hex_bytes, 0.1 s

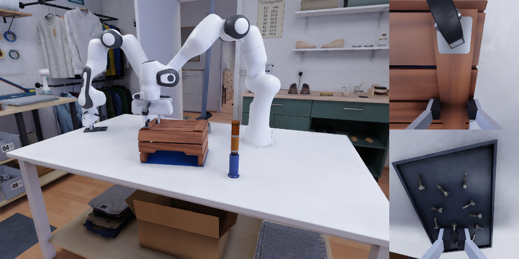R -722 449 1553, 0 100 0, 5 0 -100, 9. L -210 291 1114, 0 100 0, -99 0 16, 36. Camera 468, 0 29 96, 100 1 0

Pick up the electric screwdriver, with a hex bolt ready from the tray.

805801807800800800E13800800800800800800FBD
